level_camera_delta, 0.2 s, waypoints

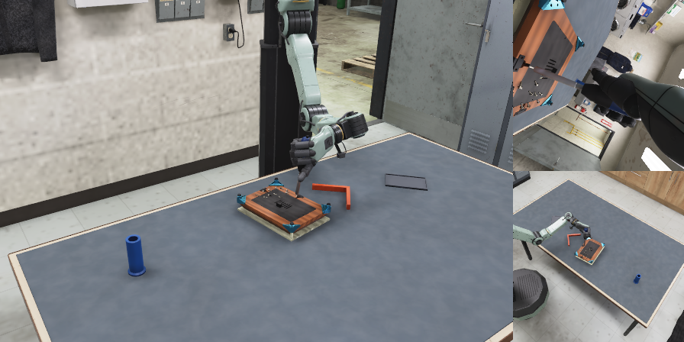R 94 640 1415, -97 19 13, -13 3 -99, 0, tips 79 115 94, 28 50 101, 7 44 89, -15 43 80. Base. Camera 836, 0 44 90, 100 -1 0

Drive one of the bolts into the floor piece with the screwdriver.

R500500500500500499500t500499502i500500491m500503493r500502495 B500500500
